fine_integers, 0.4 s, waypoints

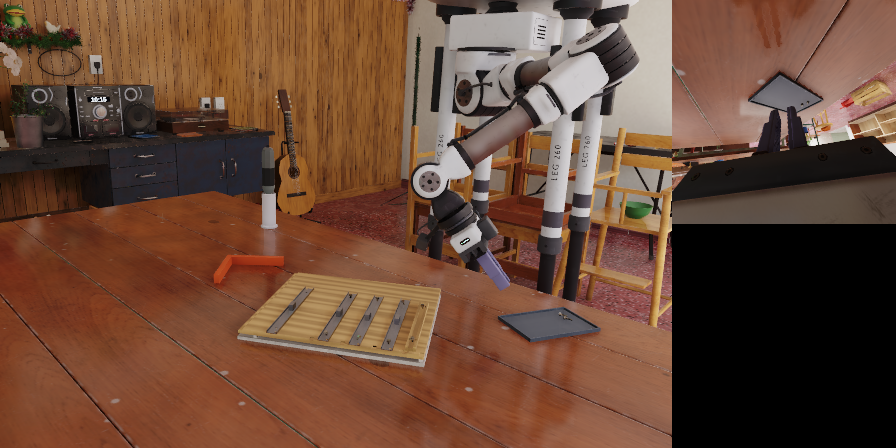R 573 213 78, -23 58 -78, -93 -37 0, 11. Base. Camera 1497 557 439, -76 -60 -27, -62 78 2
57313,21270,7820,-22005,14836,7765,1103,0,0,0

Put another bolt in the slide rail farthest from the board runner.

50685,25056,6221,-20049,13561,10248,1103,5,3,0
